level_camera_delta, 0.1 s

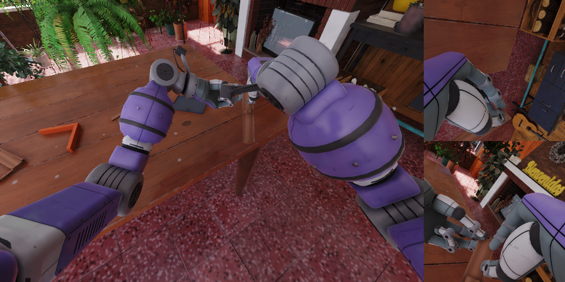R 99 251 365, 2 93 37, 7 -37 92, 7, tips 15 31 124, 16 63 125, 6 44 74, -10 40 66. L 88 280 426, 97 -17 -14, -21 -91 -36, 0, tips 17 -43 123, 24 -57 125, 6 -56 125, -10 -43 56. Base. Head 13 50. Camera 473, 0 77 64, 100 0 0

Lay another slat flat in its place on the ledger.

R497507512499502492498t500498500i500502500m500500501r500500501 L500504514500500500500t502489496i498507498m500504499r500500500 B500500500 E499500
